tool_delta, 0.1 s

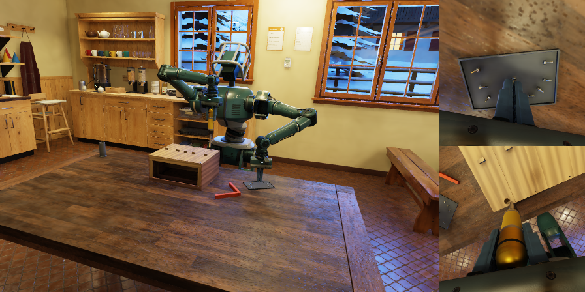R -33 276 1573, 0 100 0, -86 0 51, 31. L 242 570 1408, 0 100 0, -100 0 8, 2. Base. Camera 1369, 1 27 96, 100 -5 0

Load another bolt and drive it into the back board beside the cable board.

R499503499500500500469 L500500500500500500498 B500500500
